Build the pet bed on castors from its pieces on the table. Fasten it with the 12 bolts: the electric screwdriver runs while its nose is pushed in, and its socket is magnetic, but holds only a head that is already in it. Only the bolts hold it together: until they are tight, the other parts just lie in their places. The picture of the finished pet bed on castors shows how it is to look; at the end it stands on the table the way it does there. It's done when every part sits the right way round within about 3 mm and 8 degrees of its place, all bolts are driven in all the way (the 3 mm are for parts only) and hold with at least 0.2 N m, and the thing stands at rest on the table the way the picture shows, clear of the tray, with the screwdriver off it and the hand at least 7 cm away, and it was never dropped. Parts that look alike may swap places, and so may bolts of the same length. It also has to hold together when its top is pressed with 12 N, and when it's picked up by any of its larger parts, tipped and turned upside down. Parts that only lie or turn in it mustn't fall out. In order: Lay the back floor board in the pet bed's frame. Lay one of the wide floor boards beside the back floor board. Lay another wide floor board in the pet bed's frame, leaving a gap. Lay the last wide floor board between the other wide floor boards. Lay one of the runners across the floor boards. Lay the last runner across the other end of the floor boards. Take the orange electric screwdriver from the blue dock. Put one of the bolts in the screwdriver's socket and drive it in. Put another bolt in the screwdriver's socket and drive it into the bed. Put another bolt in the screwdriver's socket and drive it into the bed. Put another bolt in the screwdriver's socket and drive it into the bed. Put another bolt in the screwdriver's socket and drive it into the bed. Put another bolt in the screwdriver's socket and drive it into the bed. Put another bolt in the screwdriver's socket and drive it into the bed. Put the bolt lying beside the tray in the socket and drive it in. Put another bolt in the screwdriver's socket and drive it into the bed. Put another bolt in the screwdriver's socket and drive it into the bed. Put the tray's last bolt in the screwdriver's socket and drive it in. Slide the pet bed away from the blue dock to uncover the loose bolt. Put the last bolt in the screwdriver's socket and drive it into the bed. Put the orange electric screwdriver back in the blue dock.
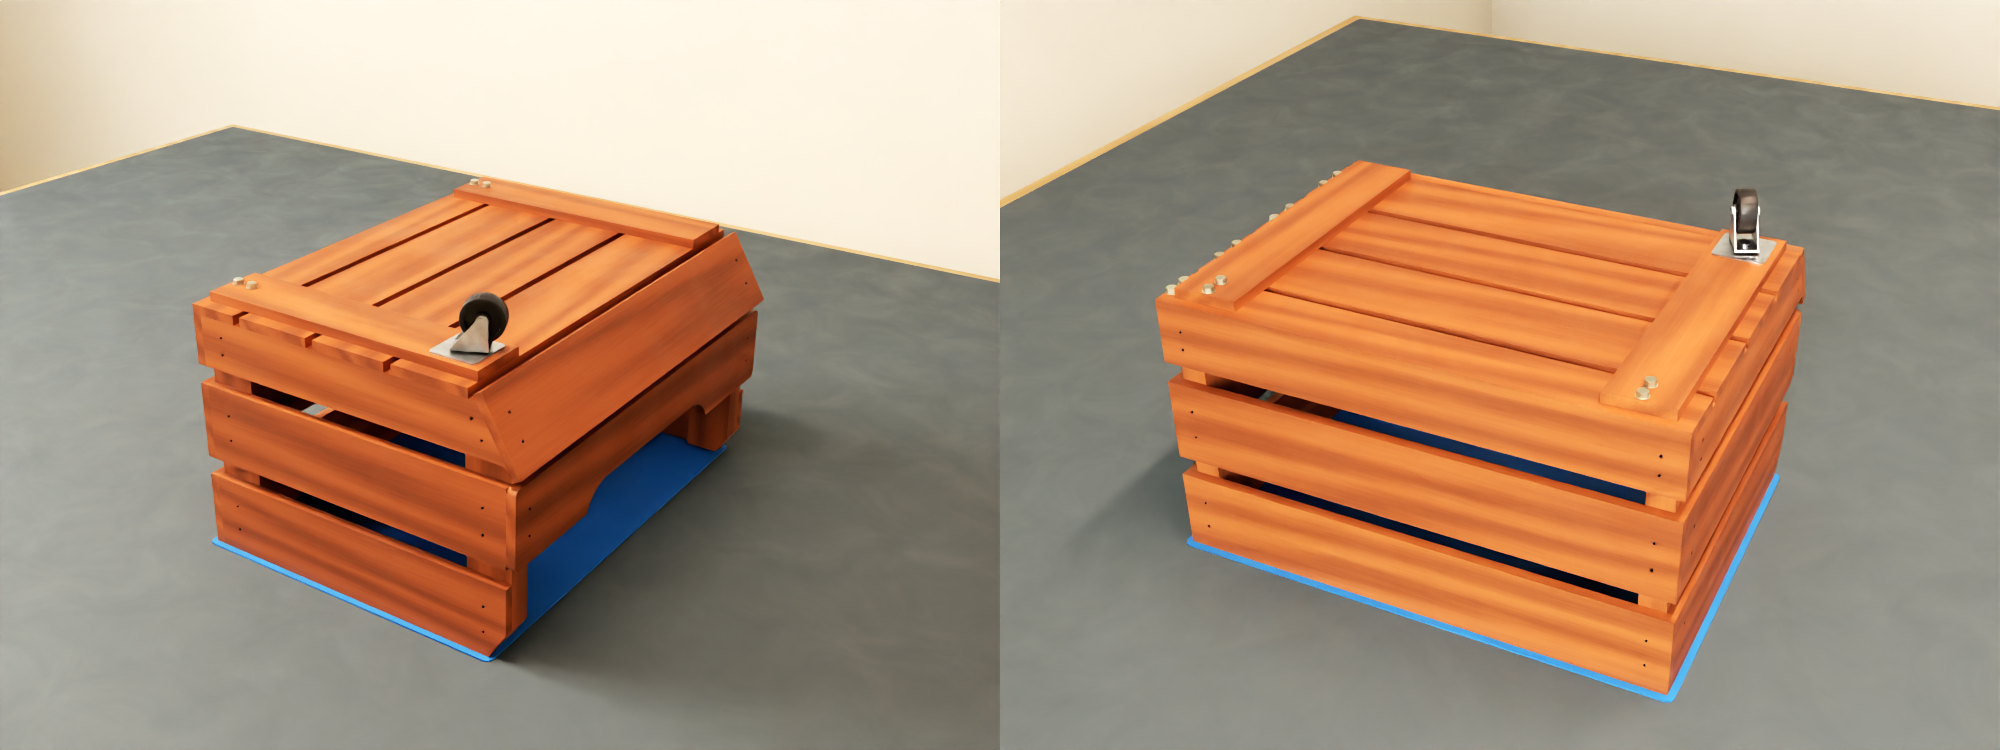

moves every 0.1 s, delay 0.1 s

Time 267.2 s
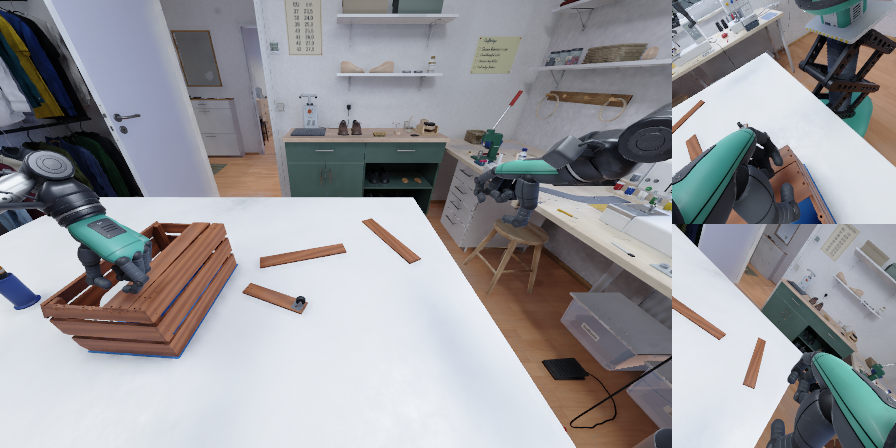C533 R576557342495599516475483595031t516515608i515579609m506544574r490540566l479539560e623546243 L400585316482596479402483511013t517473606i517433607m506457574r490460566l479461560e379549251 E500523

L500510500
L500508500e500498499
L500505500
L500502499
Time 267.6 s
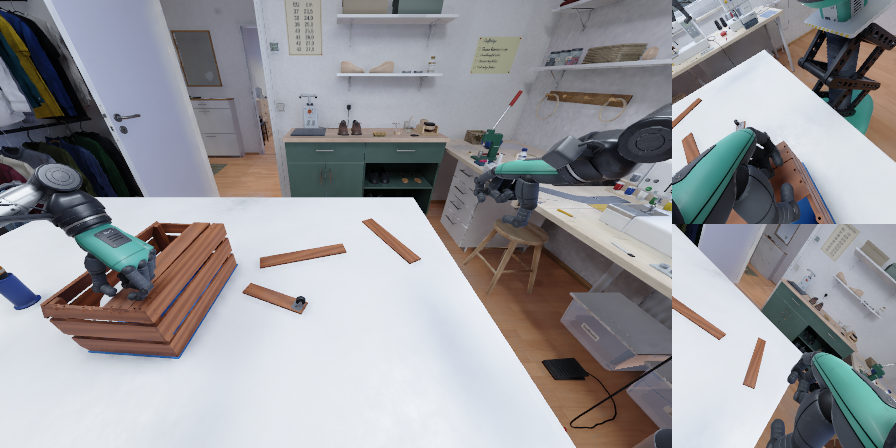C533 R576558342495599516475483595031t516515608i515579609m506544574r490540566l479539560e623546243 L400590316481596479402483511013t517473606i517433607m506457574r490460566l479461560e379549251 E500523

L500502499
hold
hold
hold
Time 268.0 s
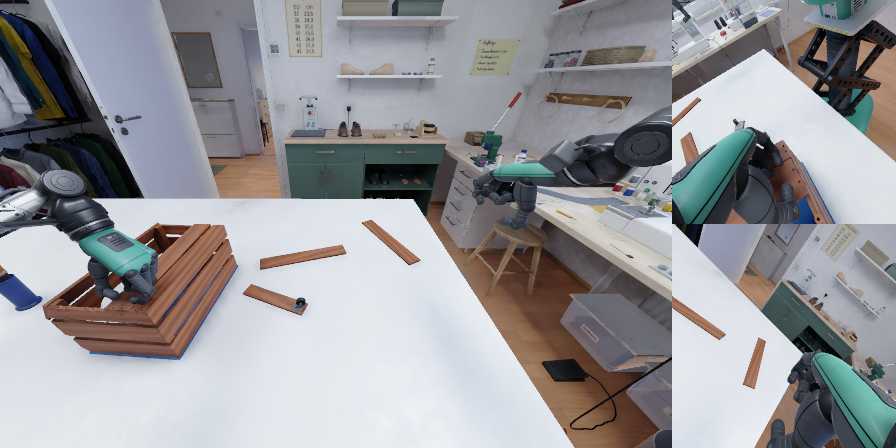C532 R576558342495599516475483595031t516515608i515579609m506544574r490540566l479539560e623546243 L400591316482596479402483511013t517473606i517433607m506457574r490460566l479461560e379550251 E500523

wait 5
L500500500
hold
L500501500
hold
hold
L500500500
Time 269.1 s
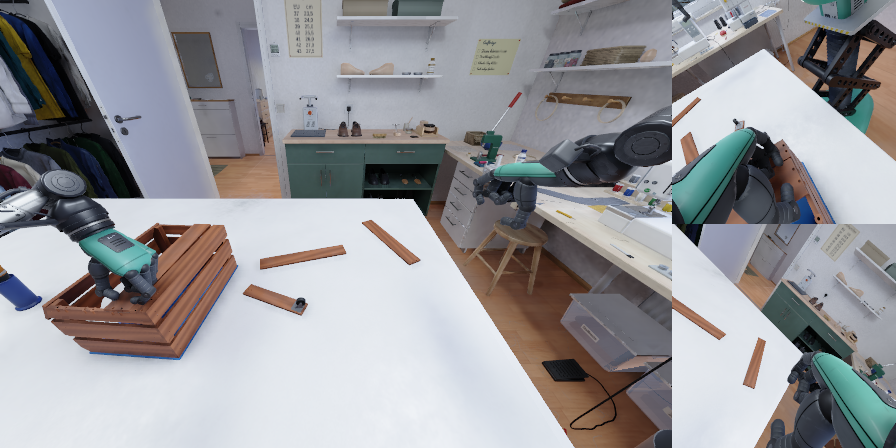C532 R576558342495599516475483595031t516515608i515579609m506544574r490540566l479539560e623546243 L399591316482596479402484511013t517473606i517433607m506457574r490460566l479461560e379550251 E500523

L499501500
hold
L498501500i500500501
L498501500
L497501500
hold
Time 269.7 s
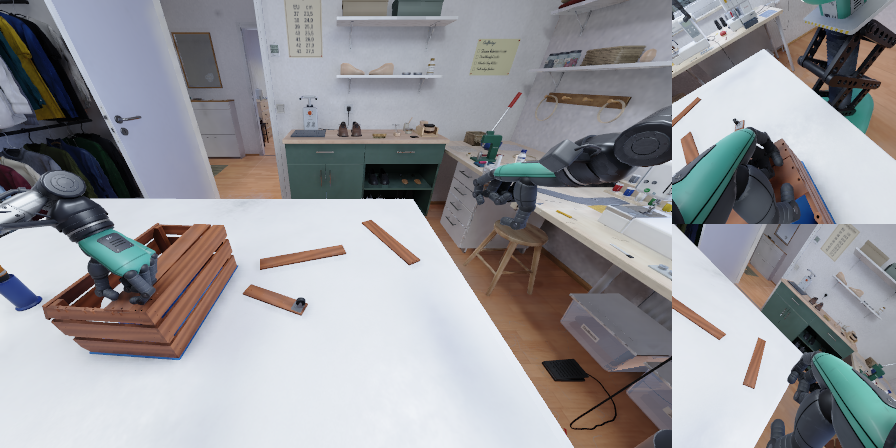C532 R576558342495599516475483595031t516515608i515579609m506544574r490540566l479539560e623546243 L399591316482596479402484511013t517473606i517433607m506457574r490460566l479461560e379550251 E500523

L498500500
hold
hold
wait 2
Le504521503
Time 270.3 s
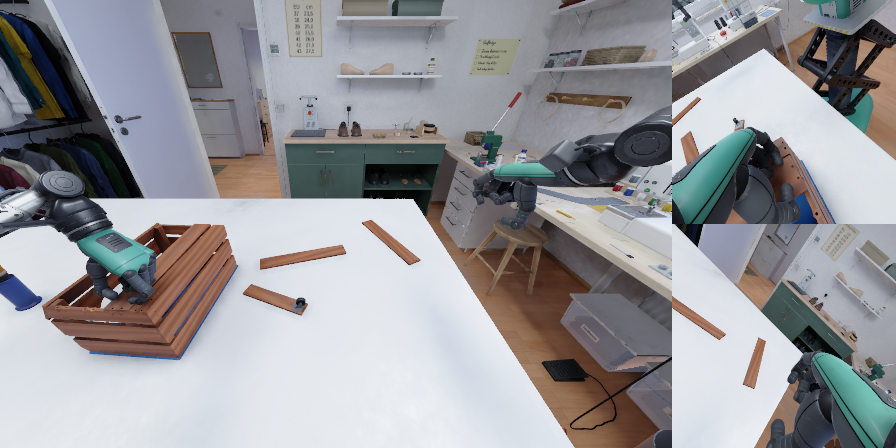C532 R576558342495599516475483595031t516515608i515579609m506544574r490540566l479539560e623546243 L398591316482596479402484511013t517473606i517433608m506457574r490460566l479461560e379550251 E500523

hold
hold
hold
hold
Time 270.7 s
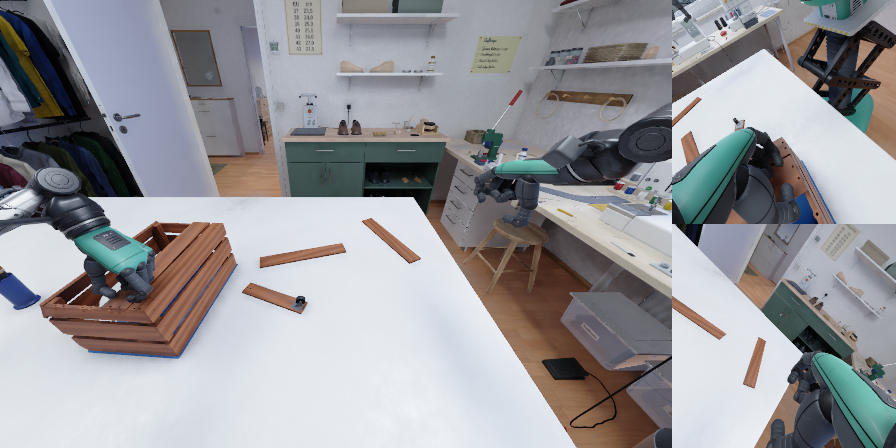C533 R576557342495599516475483595031t516515608i515579609m506544574r490540566l479539560e623546243 L398590316482596479402484511013t517473606i517433607m506457574r490460566l479461560e380554251 E500523

hold
hold
hold
hold
hold
hold
hold
hold
Li499499501
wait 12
Li500498501
Li499498501
hold
hold
hold
hold
L499500500
L498500500
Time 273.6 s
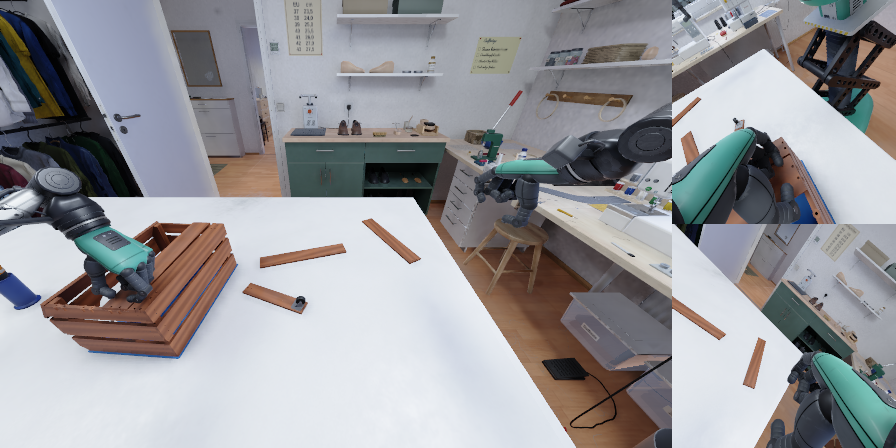C533 R576557342495599516475483595031t516515608i515579609m506544574r490540566l479539560e623546243 L398590316482596479402484511013t517473606i517433608m506457574r490460566l479461560e380554251 E500523

hold
L498501500
hold
L499501500
Li500501500
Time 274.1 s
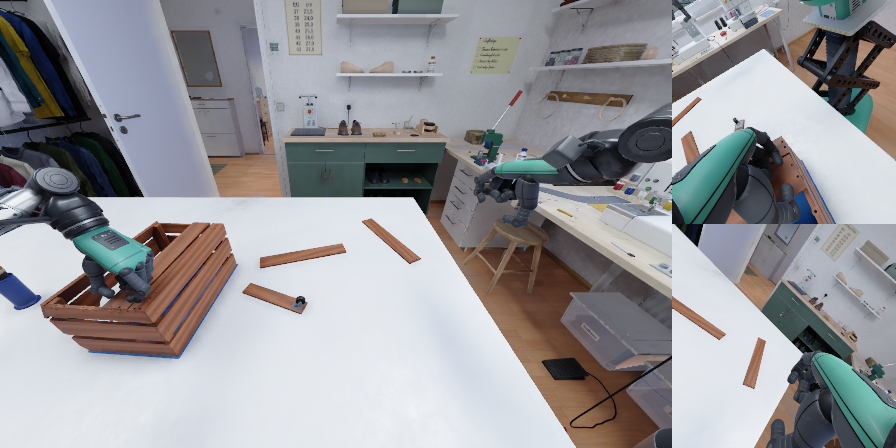C533 R576557342495599516475483595031t516515608i515579609m506544574r490540566l479539560e623546243 L398590316482596479402484511014t517473606i517432608m506457574r490460566l479461560e380554251 E500523

hold
Le503509502
Li500501500
Li500501500
hold
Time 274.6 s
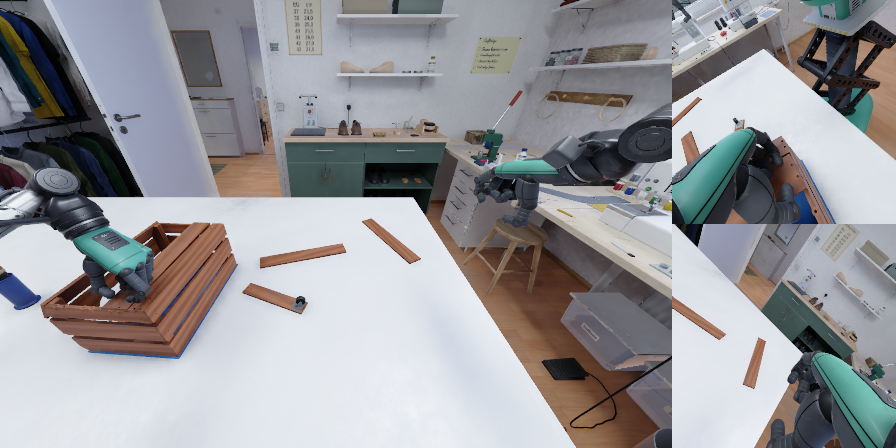C533 R576557342495599516475483595031t516515608i515579609m506544574r490540566l479539560e623546243 L398590316482596479402484511013t517473606i517433608m506457574r490460566l479461560e380556252 E500523

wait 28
L499500500
L498500500
L498501500
hold
hold
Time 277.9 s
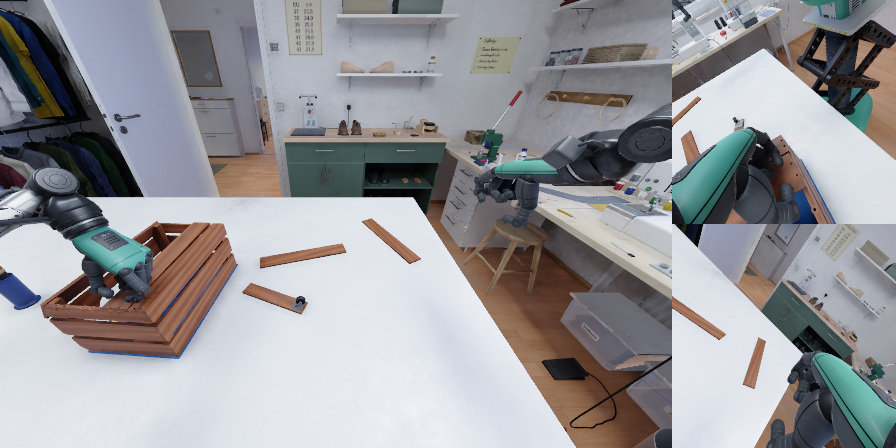C533 R576557342495599516475483595031t516515608i515579609m506544574r490540566l479539560e623546243 L397590316482596479402484511013t517473606i517433608m506457574r490460566l479461560e380556252 E500523

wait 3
Le503507502
hold
Li500499501
hold
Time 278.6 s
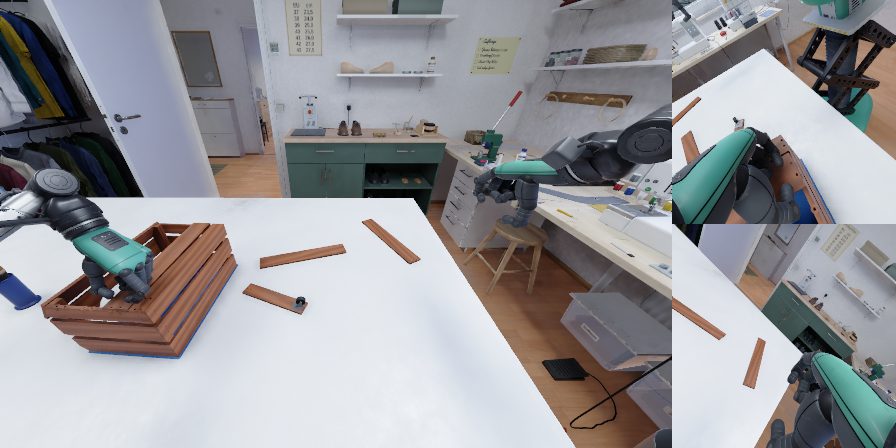C533 R576557342495599516475483595031t516515608i515579609m506544574r490540566l479539560e623546243 L397590316482596479402484511013t517473606i517433607m506457574r490460566l479461560e381558252 E500523

hold
hold
hold
hold
Li499499501
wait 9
Li500498500
hold
hold
Li499498501
hold
hold
L500500500
L500498500
L500495500e498495500
L500490500i500500501e497490500
L500486501i500501500
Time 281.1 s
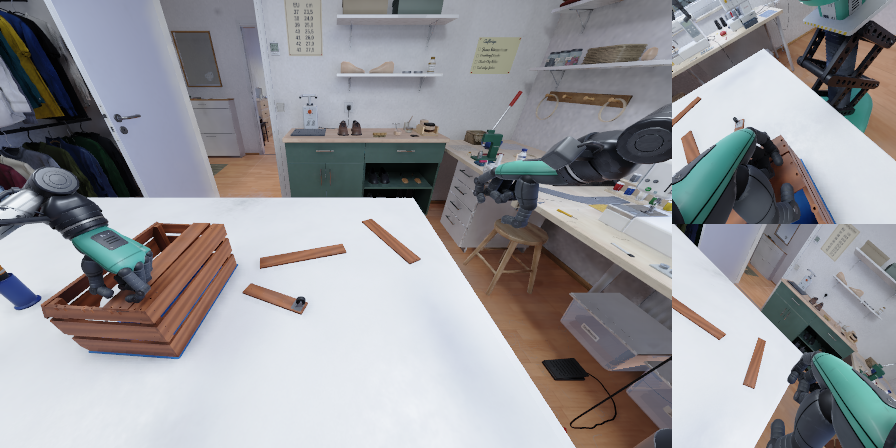C533 R576557342495599516475483595031t516515608i515579609m506544574r490540566l479539560e623546243 L397589316481596479402483511014t517473606i517431608m506457574r490460566l479461560e381556252 E500523

L500483506i500502499e502488507
L501483511
L502482517e508484518
L503485519e508481519
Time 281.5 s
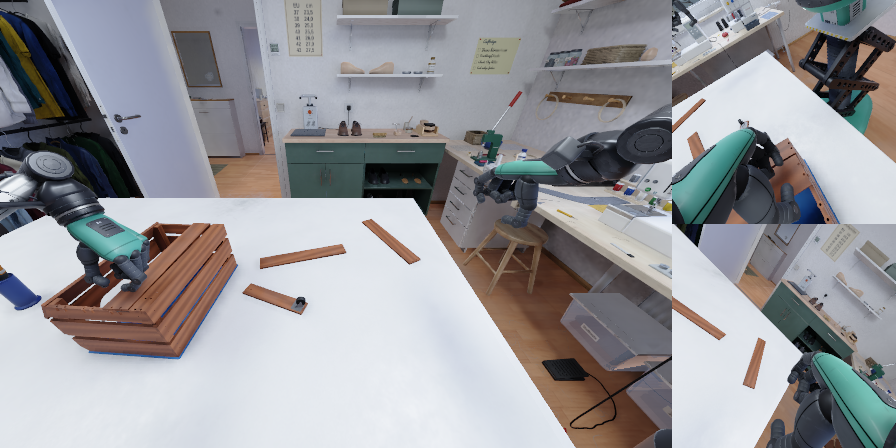C533 R576557342495599516475483595031t516515608i515579609m506544574r490540566l479539560e623546243 L397583320482596479402484511013t517473606i517433608m506457574r490460566l479461560e383552257 E500523

L501485518e508481516
L500489513
L500493506
L500498501
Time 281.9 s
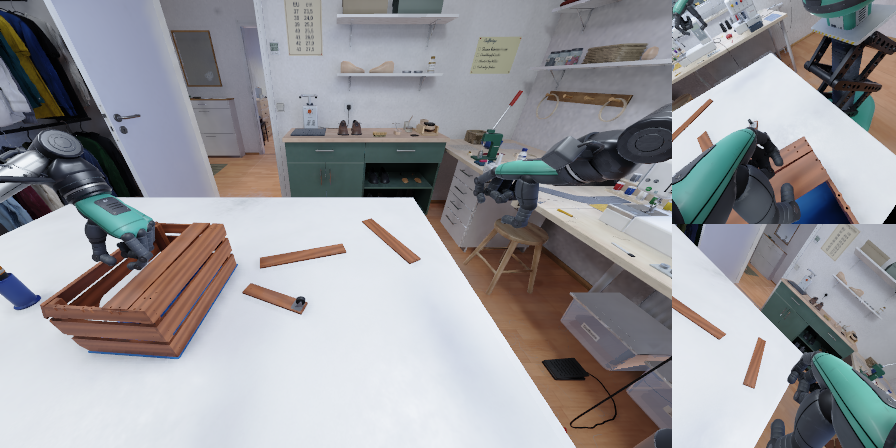C533 R576557342495599516475483595031t516515608i515579609m506544574r490540566l479539560e623546243 L398577326482596479402484511013t517473606i517433608m506457574r490460566l479461560e386546262 E500523

hold
hold
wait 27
Li500501501
Lt500496497i499502508
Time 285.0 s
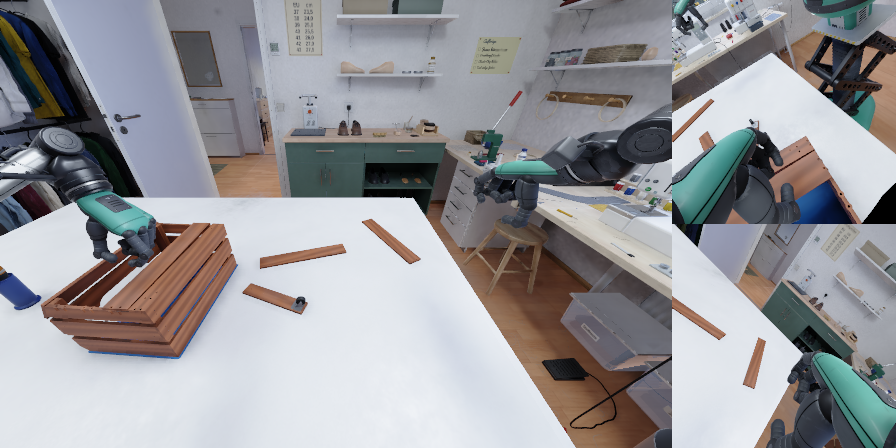C533 R576557342495599516475483595031t516515608i515579609m506544574r490540566l479539560e623546243 L398577326482596479402483511013t517473606i517433608m506457574r490460566l479461560e386546263 E500523

Lt501490491i499512515
Lt502484481i500517515
Lt503487480i501516508l499500500
Lt502493484i501509501
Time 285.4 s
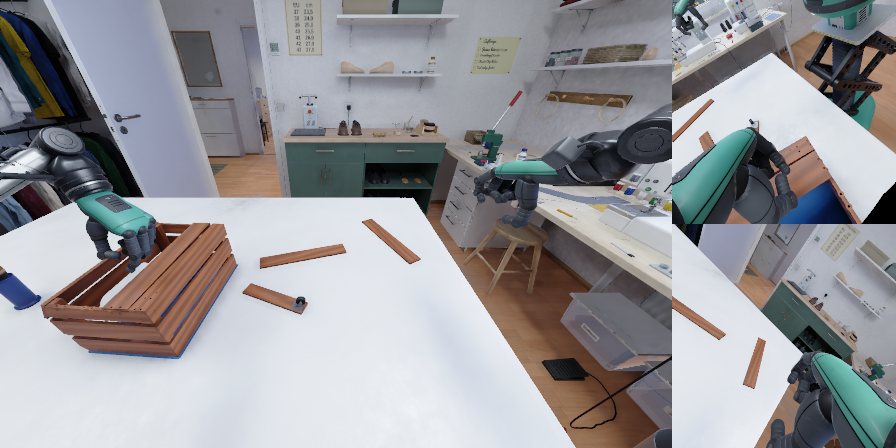C533 R576557342495599516475483595031t516515608i515579609m506544574r490540566l479539560e623546243 L398577326482596479402483511000t520458590i516447626m506457574r490460566l479461560e386546263 E500523

Lt501498491i501504499
Li500503499
hold
hold
